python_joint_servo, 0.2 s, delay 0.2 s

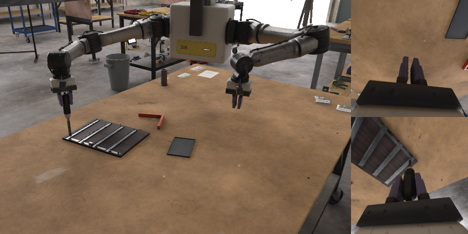R joints 77 44 -75 63 82 -85 -32, 656 -386 176, 8 8 -99, 77 -64 1, 27. L joints 103 61 -114 122 89 -76 60, 431 289 189, 0 0 -100, 0 -100 0, 10. Torso joints 309. Base. Camera 1660 472 705, -85 -31 -43, -35 94 2
right.servo_j([1.341, 0.769, -1.308, 1.108, 1.439, -1.492, -0.563])
right.gripper.move(0.027)
left.servo_j([1.803, 1.060, -1.992, 2.126, 1.557, -1.326, 1.043])
left.gripper.move(0.010)
torso.move(0.309)
base.move(0.000, 0.000, 0.000)

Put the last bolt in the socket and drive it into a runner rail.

right.servo_j([1.346, 0.757, -1.307, 1.087, 1.436, -1.494, -0.572])
right.gripper.move(0.000)
